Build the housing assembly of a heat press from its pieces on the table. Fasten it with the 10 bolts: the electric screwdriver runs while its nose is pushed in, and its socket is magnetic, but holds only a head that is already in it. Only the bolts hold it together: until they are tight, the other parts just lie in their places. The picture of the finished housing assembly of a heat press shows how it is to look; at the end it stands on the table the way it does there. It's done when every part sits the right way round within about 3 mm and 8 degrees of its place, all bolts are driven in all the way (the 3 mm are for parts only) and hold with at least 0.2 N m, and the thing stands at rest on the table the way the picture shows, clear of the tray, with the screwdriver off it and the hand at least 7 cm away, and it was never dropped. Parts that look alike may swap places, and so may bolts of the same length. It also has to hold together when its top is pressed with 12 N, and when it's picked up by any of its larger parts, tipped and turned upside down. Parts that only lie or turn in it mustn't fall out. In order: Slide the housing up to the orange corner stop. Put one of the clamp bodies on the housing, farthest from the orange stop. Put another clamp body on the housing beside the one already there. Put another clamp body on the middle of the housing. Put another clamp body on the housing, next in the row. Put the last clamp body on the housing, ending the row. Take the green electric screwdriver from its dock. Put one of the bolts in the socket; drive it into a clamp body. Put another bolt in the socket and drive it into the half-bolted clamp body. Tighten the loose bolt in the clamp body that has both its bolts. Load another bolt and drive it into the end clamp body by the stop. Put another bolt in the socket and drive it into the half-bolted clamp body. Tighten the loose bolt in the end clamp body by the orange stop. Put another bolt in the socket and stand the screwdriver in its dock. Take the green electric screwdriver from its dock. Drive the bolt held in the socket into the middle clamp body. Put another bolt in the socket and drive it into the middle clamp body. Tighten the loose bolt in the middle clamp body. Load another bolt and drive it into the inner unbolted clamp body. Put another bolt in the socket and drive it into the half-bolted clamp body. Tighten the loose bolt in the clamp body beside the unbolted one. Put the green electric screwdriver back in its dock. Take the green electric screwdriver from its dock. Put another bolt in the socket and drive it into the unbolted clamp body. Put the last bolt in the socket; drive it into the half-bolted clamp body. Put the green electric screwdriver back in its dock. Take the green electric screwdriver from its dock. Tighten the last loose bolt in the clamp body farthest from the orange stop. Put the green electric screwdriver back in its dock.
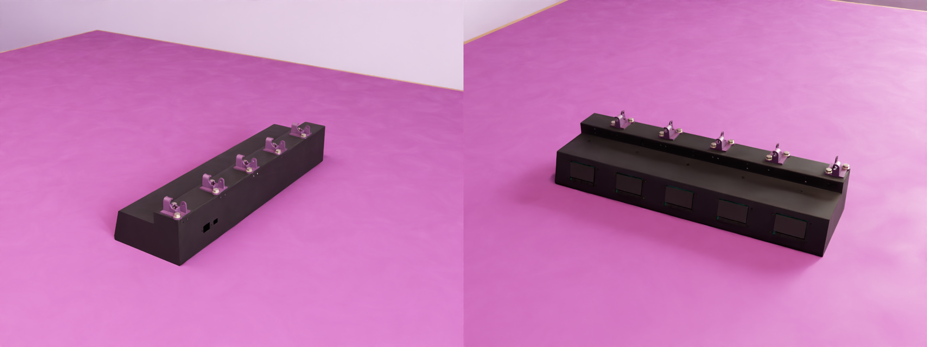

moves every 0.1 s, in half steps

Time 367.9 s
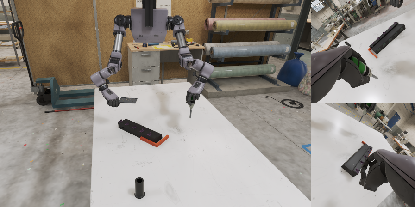C527 R431676573501600500586500449000t515542608i521549609m505544570r489541562l473538556e423627662 L558655554502600503573496568029t515476624i522432625m505432625r488457556l472460551e558613645

Li500516495m499516493 B508480439
Lt504468488i500516495m499516493 B508478432
Lt504467488i500517495m499517493 B508478431
Lt504466488i500517495m499517493 B508479433
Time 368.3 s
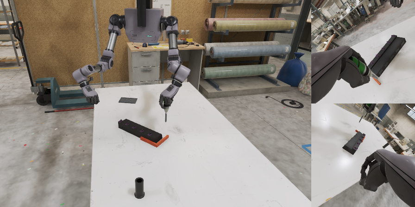C527 R394676584501600500575500433000t515542608i521549609m505544570r489541562l473538556e404627672 L515655541502600503585496553029t515476624i522432625m505432625r488457556l472460551e533613630

Lt504466487i500517494m499517492 B508480439
Lt504467488i500517495m499517493 B506484452
Lt504468489i500516495m499516493 B504489465
Lt504466487i500517494m499517492 B502494480
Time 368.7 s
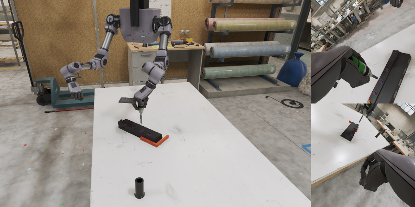C527 R367676598501600500563499423000t515542608i521549609m505544570r489541562l473538556e390627684 L480655537503600503592496539029t515476624i522432625m505432625r488457556l472460551e512613621

Li500517495m499517493
Lt504467488i500517495m499517493
Lt504464486i500518494m499518492
Li500518494m499518492
